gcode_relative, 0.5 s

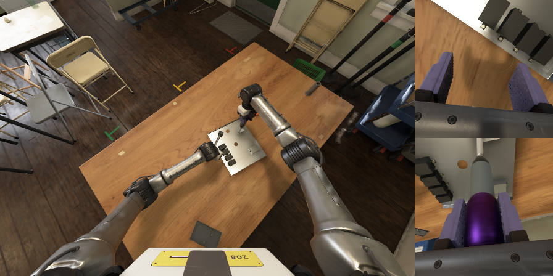R 594 -216 203, -22 -10 -97, 48 -88 -1, 36. L 432 -45 113, 27 -21 -94, -62 -79 0, 70. Base. Head 0 69. Camera 216 0 883, 36 0 -93, 0 -100 0

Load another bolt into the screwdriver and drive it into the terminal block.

T1 G91 G1 X0.4 Y-0.9 Z-1.9 A0.0 B0.0 C0.0 S0.1
